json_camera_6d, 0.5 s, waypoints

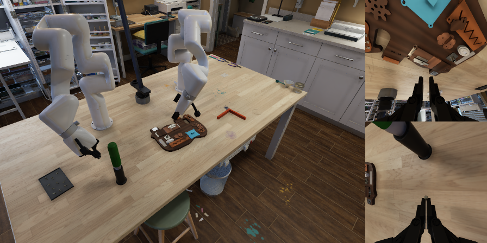R -402 150 971, 49 69 53, -72 66 -20, 2. L -36 -36 1168, -46 65 60, -28 54 -80, 11. Camera 826, 2 -78 -63
{"right": {"position": [-0.402, 0.150, 0.971], "rotation": [0.487, 0.287, -0.825, -0.722, 0.664, -0.196], "gripper": 0.002}, "left": {"position": [-0.036, -0.036, 1.168], "rotation": [0.846, 0.530, 0.065, -0.277, 0.539, -0.795], "gripper": 0.011}}

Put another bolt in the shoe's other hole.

{"right": {"position": [-0.305, 0.111, 0.993], "rotation": [0.817, -0.400, -0.415, 0.001, 0.721, -0.693], "gripper": 0.000}, "left": {"position": [-0.086, -0.002, 1.070], "rotation": [0.753, 0.407, 0.517, 0.236, 0.567, -0.789], "gripper": 0.011}}
